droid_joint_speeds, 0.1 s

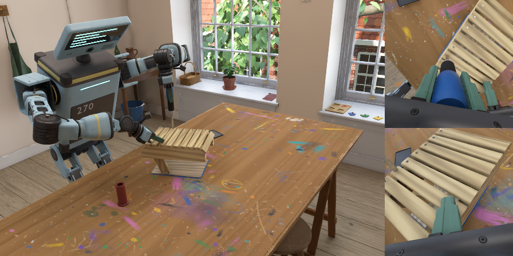R joints 107 28 -102 106 -119 26 25, 499 64 187, 29 75 -60, 93 -36 0, 0. L joints 128 47 -86 115 101 -102 -66, 440 217 336, 7 7 -99, 71 -70 0, 36. Torso joints 442. Base. Camera 1536 -932 868, -59 70 -40, 78 63 -6

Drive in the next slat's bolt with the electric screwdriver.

[0.00, 0.00, 0.00, 0.00, 0.00, 0.00, 0.00, 1.00, 0.00, 0.00, 0.00, 0.00, 0.00, 0.00, 0.00, 0.76, 0.000, 0.000, 0.000, 0.00]
